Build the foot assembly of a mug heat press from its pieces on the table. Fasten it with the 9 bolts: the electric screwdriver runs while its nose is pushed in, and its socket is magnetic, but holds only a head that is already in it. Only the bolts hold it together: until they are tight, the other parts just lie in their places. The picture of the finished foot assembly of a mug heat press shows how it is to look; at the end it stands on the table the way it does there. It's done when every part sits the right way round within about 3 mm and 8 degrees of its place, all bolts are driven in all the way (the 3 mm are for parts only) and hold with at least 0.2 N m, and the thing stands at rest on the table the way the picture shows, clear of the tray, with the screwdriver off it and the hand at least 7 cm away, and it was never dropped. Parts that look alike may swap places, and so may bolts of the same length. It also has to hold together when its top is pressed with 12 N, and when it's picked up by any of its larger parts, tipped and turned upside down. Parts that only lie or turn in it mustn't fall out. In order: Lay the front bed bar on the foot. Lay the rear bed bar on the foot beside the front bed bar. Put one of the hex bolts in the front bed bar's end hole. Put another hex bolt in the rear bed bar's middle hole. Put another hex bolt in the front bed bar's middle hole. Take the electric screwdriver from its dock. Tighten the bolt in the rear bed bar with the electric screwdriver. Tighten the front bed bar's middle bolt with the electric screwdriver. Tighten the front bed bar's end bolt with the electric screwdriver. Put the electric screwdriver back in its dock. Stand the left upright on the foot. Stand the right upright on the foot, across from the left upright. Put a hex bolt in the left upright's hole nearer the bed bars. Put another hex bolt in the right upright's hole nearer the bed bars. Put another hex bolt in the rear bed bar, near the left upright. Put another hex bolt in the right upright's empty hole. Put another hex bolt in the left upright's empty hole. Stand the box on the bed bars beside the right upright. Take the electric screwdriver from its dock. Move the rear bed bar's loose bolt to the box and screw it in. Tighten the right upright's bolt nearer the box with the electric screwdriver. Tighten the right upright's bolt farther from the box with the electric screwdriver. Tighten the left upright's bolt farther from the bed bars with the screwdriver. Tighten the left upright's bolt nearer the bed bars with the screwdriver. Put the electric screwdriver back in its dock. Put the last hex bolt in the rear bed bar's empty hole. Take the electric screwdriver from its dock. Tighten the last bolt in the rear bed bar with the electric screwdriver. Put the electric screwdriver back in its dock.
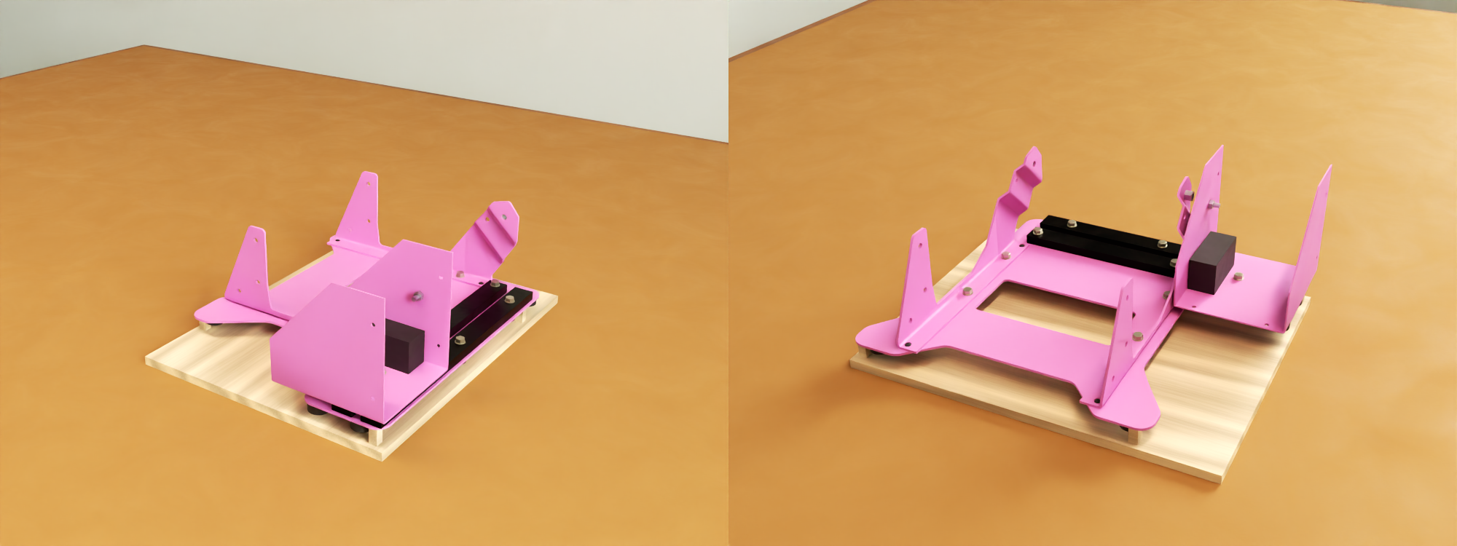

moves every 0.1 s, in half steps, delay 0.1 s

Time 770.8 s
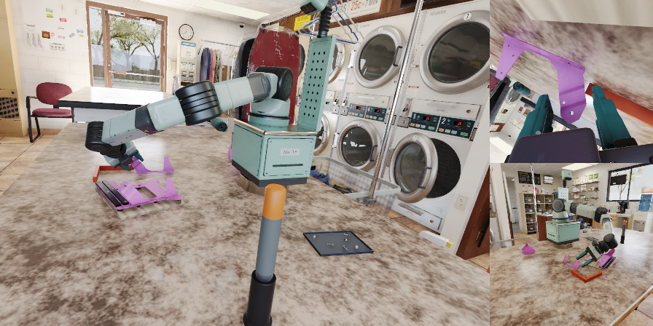C517 R408580493510557581426559468047e475514428

R494478467
R497486478
R497492488
hold
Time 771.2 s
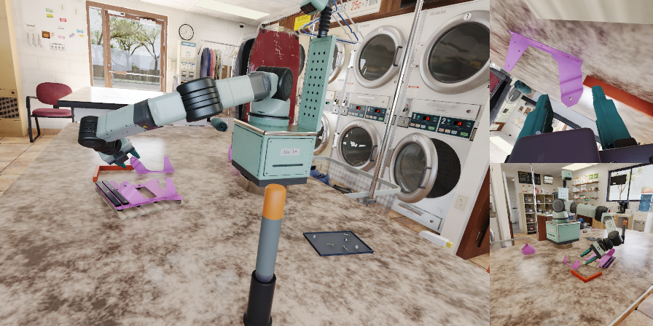C517 R407576487510557581426559468047e476512427

hold
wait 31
R503492495499502504500
R506482490496506509471
R514476497490516519500
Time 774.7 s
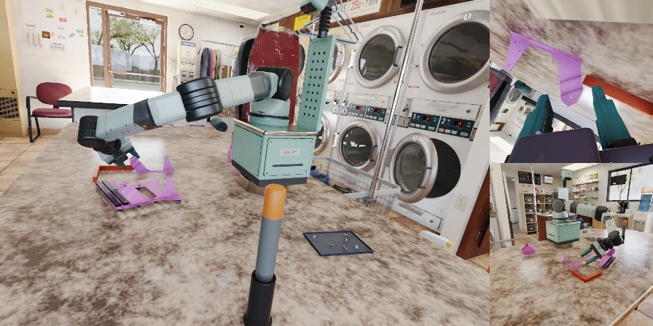C517 R407576487510557581425558468047e476512427

R522474513484528527500
R527476524480534534500
R531478531476540537500
R532482535476542537500
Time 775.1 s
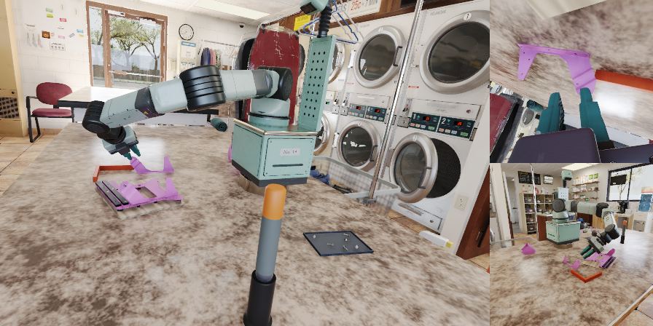C517 R411571488512567573412541477018e478504425

R528484536478544534500
R526488530479544532500
R528488530479548530500
R527490526479548530500
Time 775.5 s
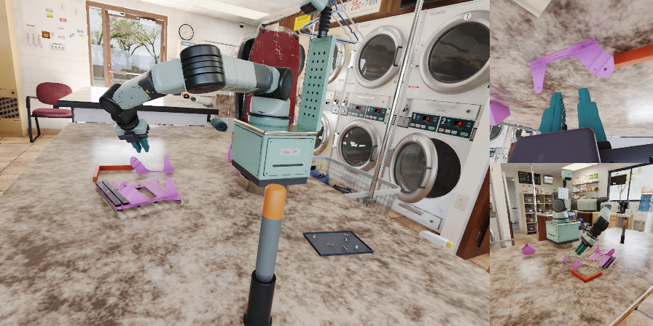C517 R417567496513581557401515502018e477493425

R525492525478548528500
R526494522478550526500
R528496522477550524500
R528498520477552524500
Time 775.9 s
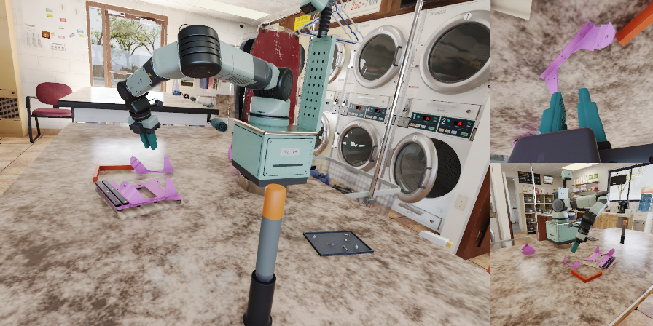C517 R422566501512592538407497535018e474483429

R528502520477552522500
R526504520478552518500
R526506522477552516500
R526508520477552514500
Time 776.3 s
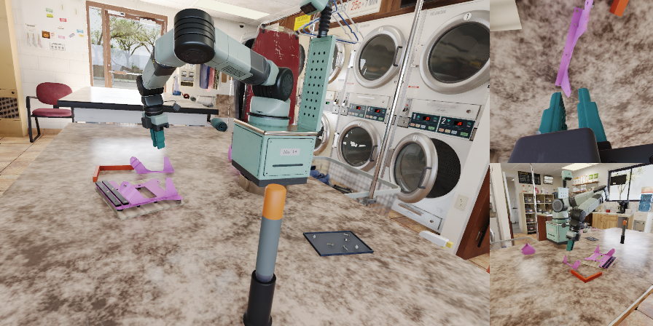C517 R428566505507598519427492568018e469475435

R525512518477550514500
R519518512482538509500e473494534
R512524507489524505500
R505520503494512501500
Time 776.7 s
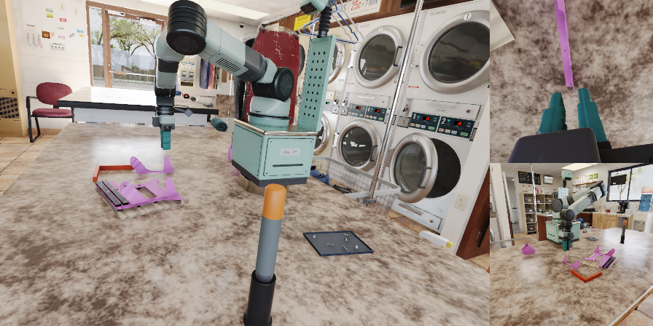C517 R433568509502600502455499589018e462470443

hold
hold
R500500500
hold
hold
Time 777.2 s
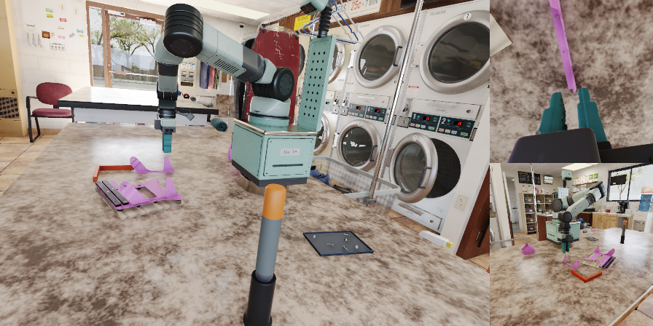C517 R434571509501600499459501591018e461471445

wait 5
R500510502
R500524502
R500534502
R499536502
R499534502
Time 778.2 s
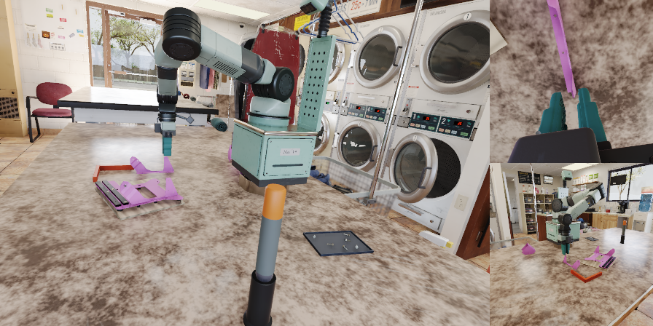C517 R434575509501600499459501591018e459474445

R498528499
R498518499
R500512500
hold
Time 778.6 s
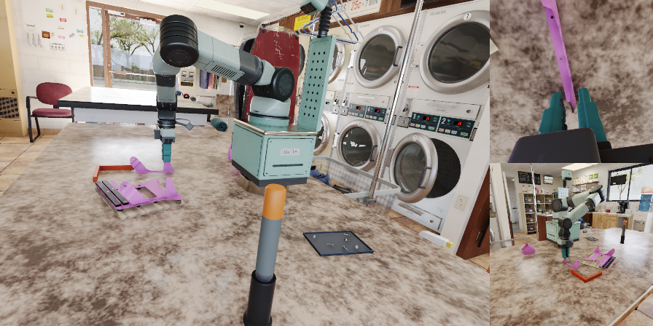C517 R433581510501600499459501591018e457478446

hold
R500500500500500500482
hold
hold
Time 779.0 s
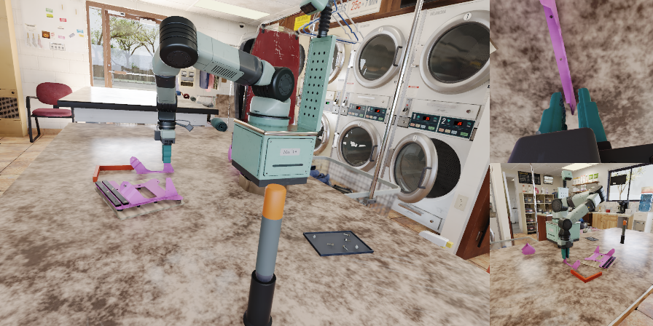C517 R433582510501600499459501591014e457478446

hold
hold
hold
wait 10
R500494498e504502493
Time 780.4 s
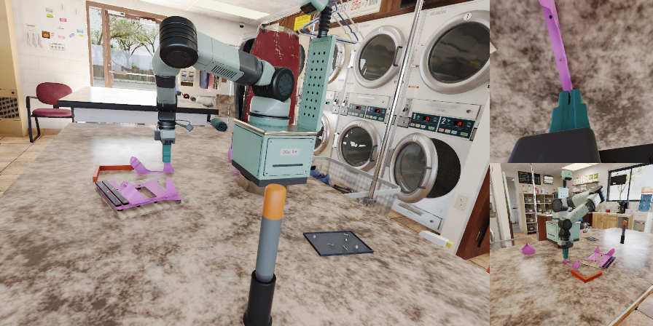C517 R433582510501600499459501591000e457478446

R499478496
R494466485500496500500
R487462458500492502500
R485464432500486502500
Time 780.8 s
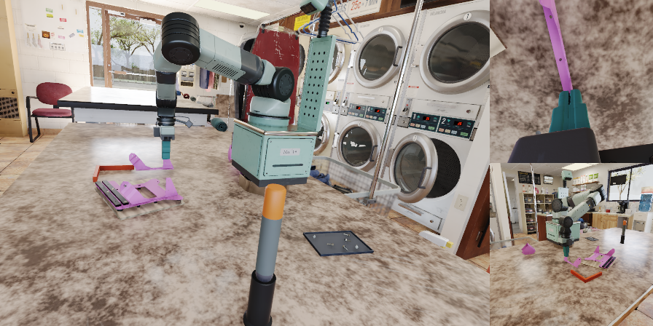C517 R433577508501600499458501591000e459476445

R486472411500482500500e559476448
R488478404500480500500
R493482399500478500500
R497480398500478500500e566484452
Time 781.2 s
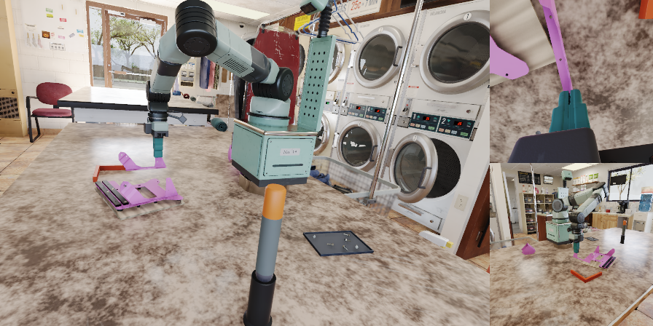C517 R430572489501600500447501585000e470471435

R505482396500480500500
R510490411500482500500
R509504430498486500500
R506518457498492500500
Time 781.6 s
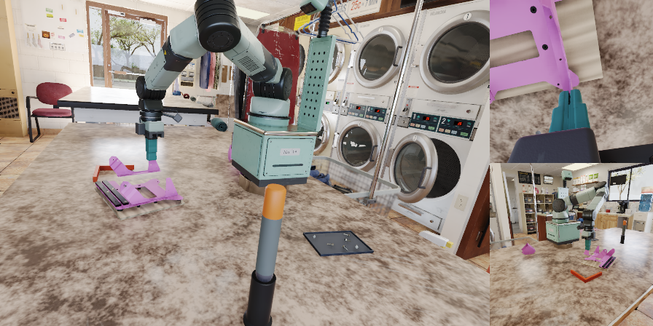C517 R431569469501600500435500576000e484467426

R504528476500496500500
R502526491
R500514498
R500504500
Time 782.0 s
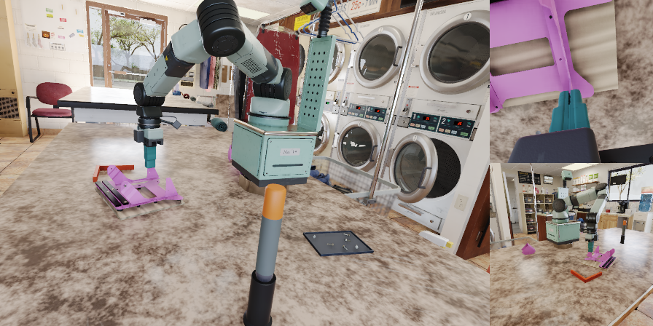C517 R432574465501600500433500574000e486470424

hold
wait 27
R500502500e501508496
R500504500
R498506499
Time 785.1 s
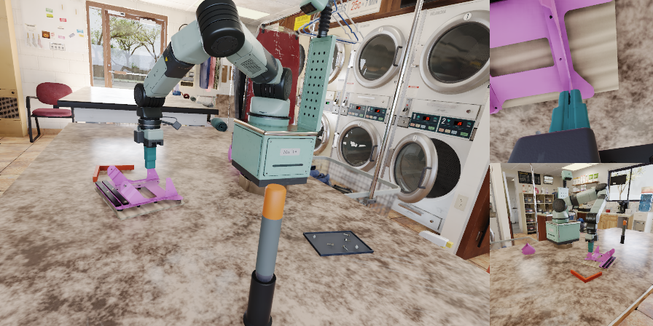C517 R432574465501600500433501574000e486471424

R498508499
R498510499
R500508500
R500506500
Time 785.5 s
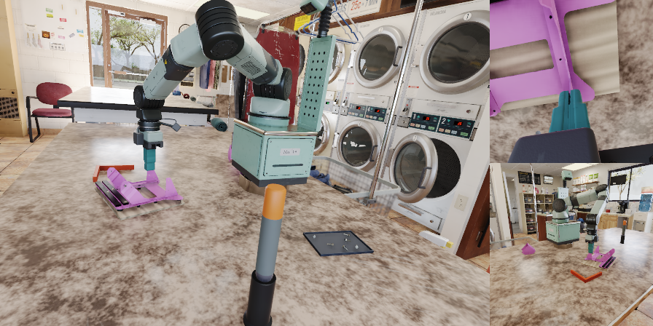C517 R432576465501600500433500574000e486472424

hold
R500504500
hold
R500500500
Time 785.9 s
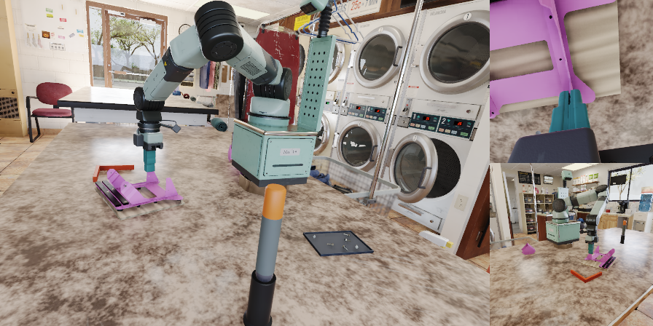C517 R432577465501600500433500574000e485473424

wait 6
R500500500500500500514
hold
hold
hold
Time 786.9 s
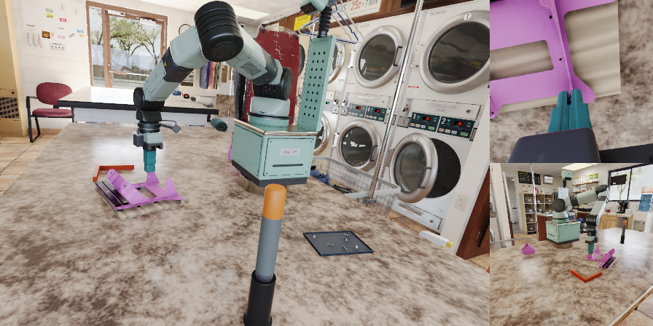C517 R432577465501600500433500574010e485473424

R500498500
R500490500
R502480501
R502470501
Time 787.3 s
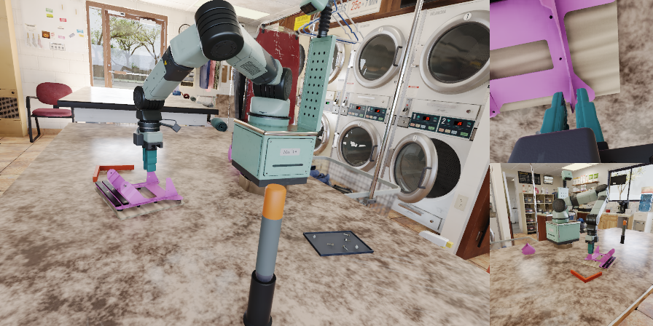C517 R432575465501600500433500574014e486472424

R502464500
R500464498
R500468498
R500480498
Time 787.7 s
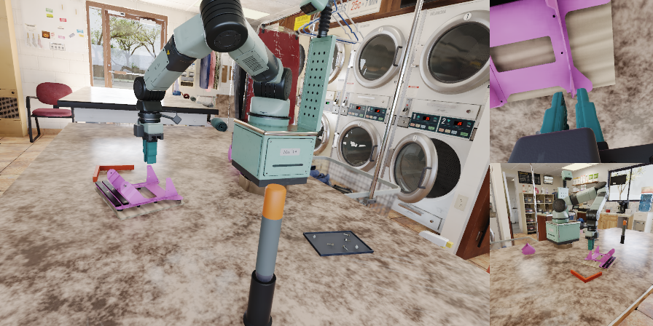C517 R432568465501600500433500574014e488467424

hold
hold
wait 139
R502500493498496500500
R512498464494486501500
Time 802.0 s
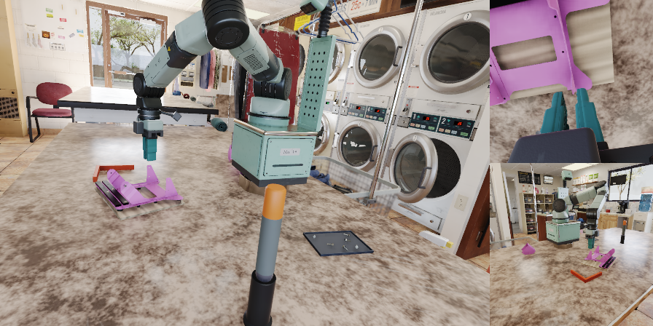C517 R432567465501600500433500574014e489465425

R524496430490474502497e540484488
R536494404486464503507
R545496394482460502500e559476487
R549498391482460502500
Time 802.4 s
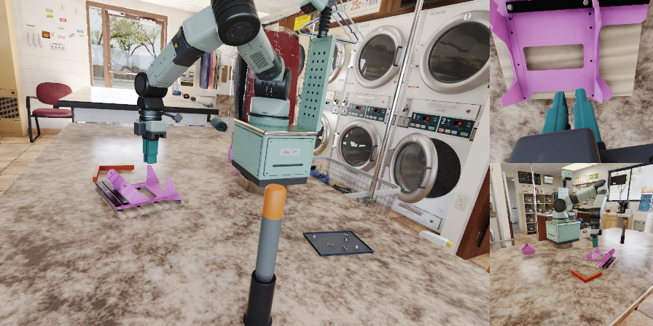C517 R436566452500600494422503562011e496462423

R554502394482458501500
R563502399482458501500e550478496
R572500410482458501500
R577502413482458501500e550484496
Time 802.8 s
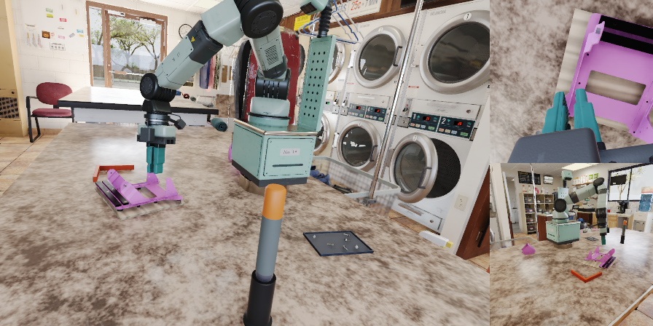C517 R448566430503598481407509535011e507457421

R583504413481458499500
R587506420483458496500
R589504428483458496500e539490498
R591504436483458496500
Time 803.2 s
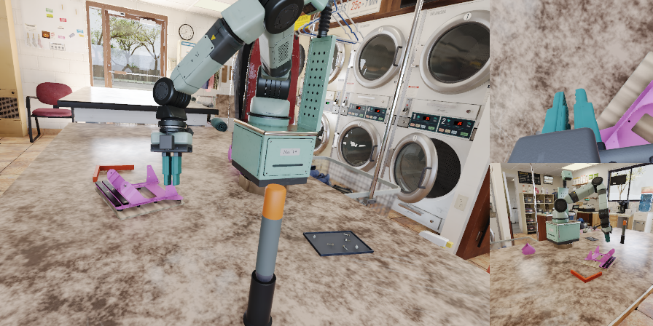C517 R465567413511595471401513505011e516454421

R596504439483460496500e543496497
R605502443480458495500
R610502452482458494500
R610504462482460494500e541500500
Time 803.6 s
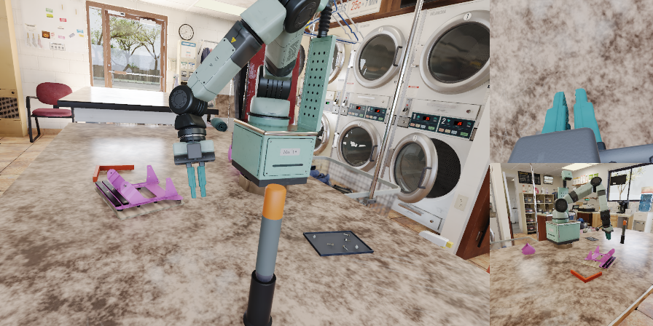C517 R485568400523591464405514474011e525453421

R611508468482460492500
R613512475483458492500
R613512482483458492500e536512495
R617514489483458490500
